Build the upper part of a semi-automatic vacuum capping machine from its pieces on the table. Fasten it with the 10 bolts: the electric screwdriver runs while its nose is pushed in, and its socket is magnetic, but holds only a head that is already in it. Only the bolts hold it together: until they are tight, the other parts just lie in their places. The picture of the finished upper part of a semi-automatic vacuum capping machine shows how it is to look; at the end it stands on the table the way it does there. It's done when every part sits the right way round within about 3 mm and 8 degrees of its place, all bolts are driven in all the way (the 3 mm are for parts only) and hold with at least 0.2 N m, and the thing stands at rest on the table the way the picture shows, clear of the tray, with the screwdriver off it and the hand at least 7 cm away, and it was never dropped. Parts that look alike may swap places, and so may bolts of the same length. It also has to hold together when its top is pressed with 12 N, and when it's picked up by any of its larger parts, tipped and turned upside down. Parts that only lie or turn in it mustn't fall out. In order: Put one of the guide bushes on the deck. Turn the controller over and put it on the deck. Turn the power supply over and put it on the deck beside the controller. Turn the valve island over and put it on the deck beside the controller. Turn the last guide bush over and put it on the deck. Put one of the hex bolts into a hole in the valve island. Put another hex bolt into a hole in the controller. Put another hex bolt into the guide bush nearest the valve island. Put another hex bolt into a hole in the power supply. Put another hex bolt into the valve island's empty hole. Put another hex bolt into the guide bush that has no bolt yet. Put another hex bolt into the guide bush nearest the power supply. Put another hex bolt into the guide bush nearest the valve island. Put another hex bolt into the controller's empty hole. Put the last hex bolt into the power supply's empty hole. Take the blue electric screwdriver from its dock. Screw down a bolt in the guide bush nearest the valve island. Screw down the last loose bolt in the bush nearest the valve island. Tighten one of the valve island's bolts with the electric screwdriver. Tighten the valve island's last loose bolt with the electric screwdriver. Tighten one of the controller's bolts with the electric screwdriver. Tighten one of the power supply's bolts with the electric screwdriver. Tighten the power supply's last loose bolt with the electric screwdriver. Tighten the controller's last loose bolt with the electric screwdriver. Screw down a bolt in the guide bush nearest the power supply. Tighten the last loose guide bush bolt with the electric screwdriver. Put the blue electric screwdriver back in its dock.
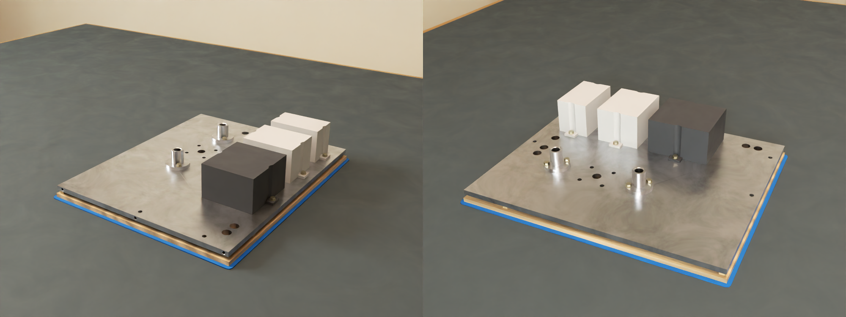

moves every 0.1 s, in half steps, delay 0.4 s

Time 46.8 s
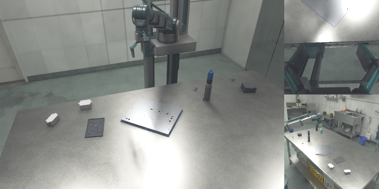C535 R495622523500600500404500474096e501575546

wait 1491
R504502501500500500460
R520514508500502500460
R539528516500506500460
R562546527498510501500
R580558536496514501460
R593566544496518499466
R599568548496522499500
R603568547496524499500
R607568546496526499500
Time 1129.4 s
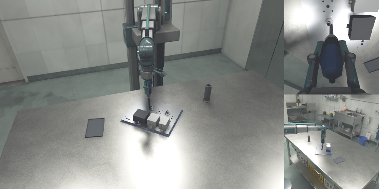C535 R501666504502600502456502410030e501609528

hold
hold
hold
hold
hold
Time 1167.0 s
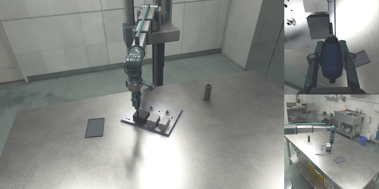C535 R486665474500600502456502410030e488608498

R500512500
hold
hold
hold
hold
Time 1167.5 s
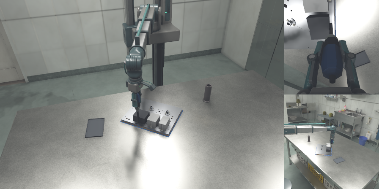C535 R486665474500600502456502410030e488608498

hold
hold
R500512500
hold
hold
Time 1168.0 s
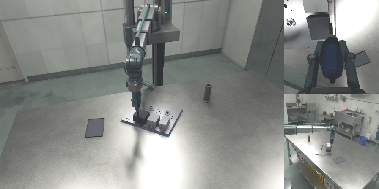C535 R486666474500600502456502410030e488609498

hold
hold
hold
hold
hold
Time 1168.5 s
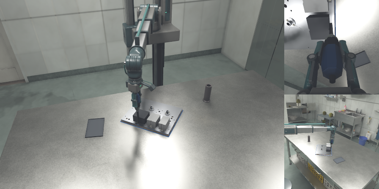C535 R486666474500600502456502410030e488609498

R500512500
hold
hold
hold
hold
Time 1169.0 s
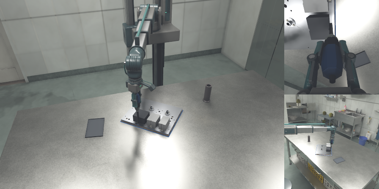C535 R486666474500600502456502410030e488609498

hold
hold
R502512499
hold
hold
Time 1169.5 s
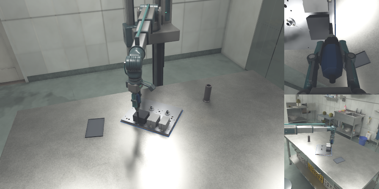C535 R486666474500600502456502410030e488609498

hold
hold
hold
hold
hold
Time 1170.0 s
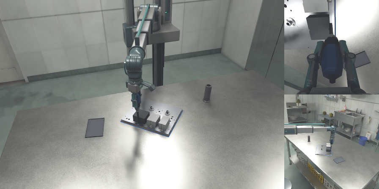C535 R486666474500600502456502410030e488609497

R500510500
hold
R500512500
hold
hold
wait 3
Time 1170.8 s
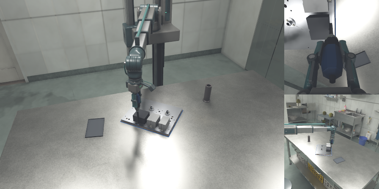C535 R486666474500600502456502410030e488609498

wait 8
R499502498
R499486496
R506470485
R514462474
R534462463
R553476463
R564490463
R565498467
R555500475
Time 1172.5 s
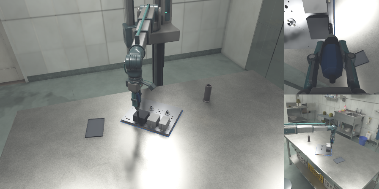C535 R487662471500600502456502410030e489604494

R547504484
R534506495
R523508505
R511506509
hold
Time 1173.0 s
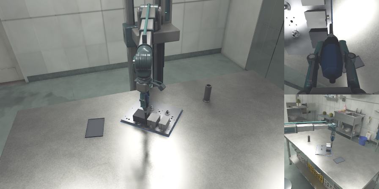C535 R499660465500600502456502410030e500604488

hold
hold
hold
hold
hold
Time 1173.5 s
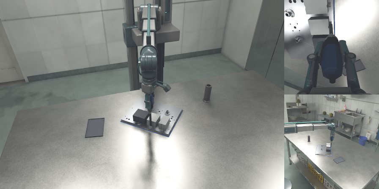C535 R502661465500600502456502410030e502605489

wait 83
R501500502
R501504502
R501506504
hold
hold
hold
hold
hold
hold
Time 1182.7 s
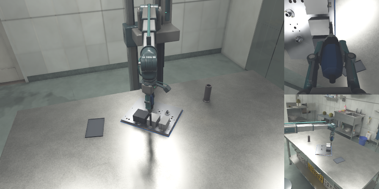C535 R503663466500600502456502410030e503606489

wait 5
R500502500
R500506500
R500510500
R500512500
R500514500
R500514500
R500514500
hold
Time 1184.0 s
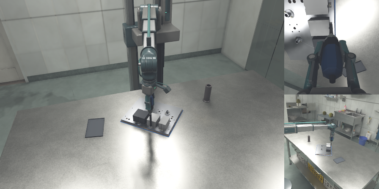C535 R503664466500600502456502410030e503607489

R500508500
hold
R500510500
hold
hold
